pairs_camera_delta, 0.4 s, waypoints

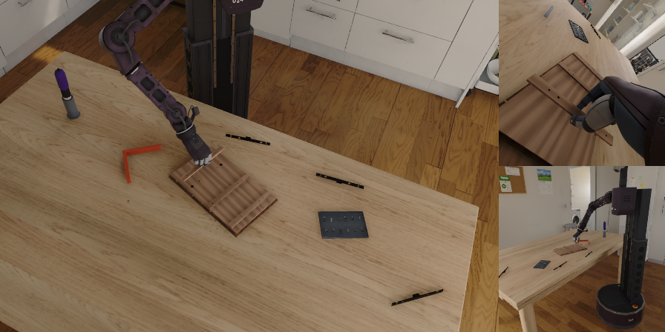R -152 -12 1451, -3 62 79, 75 54 -39, 6, tips 13 25 104, 13 50 106, 5 37 55, -8 35 49, -18 34 44. Base. Camera 1208, 6 -62 -79

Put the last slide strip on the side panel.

position x=+16 y=+26 z=+15 rotation rx=+0.4 ry=+0.3 rz=+4.4 grip=-6 thumb thumb_x=+1 thumb_y=+8 thumb_z=-2 index index_x=+1 index_y=-8 index_z=-2 middle middle_x=+0 middle_y=+0 middle_z=+1 ring ring_x=+0 ring_y=+0 ring_z=+0 little little_x=+0 little_y=+0 little_z=+0 | base forward=+0 left=+0 turn_left=+0.0
